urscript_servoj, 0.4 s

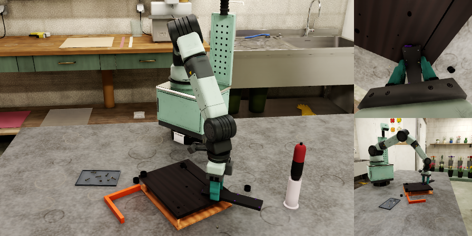R joints -34 62 21 86 -30 39 -42, 369 374 64, -2 -1 -100, -94 -34 2, 41. Camera 1141 840 712, -71 -58 -40, -63 78 0
servoj([-0.5886, 1.0819, 0.3736, 1.4925, -0.5256, 0.6793, -0.7246])
rq_move(144)

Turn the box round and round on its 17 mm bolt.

servoj([-0.5563, 1.0936, 0.4306, 1.4961, -0.6153, 0.6905, -0.9509])
rq_move(173)
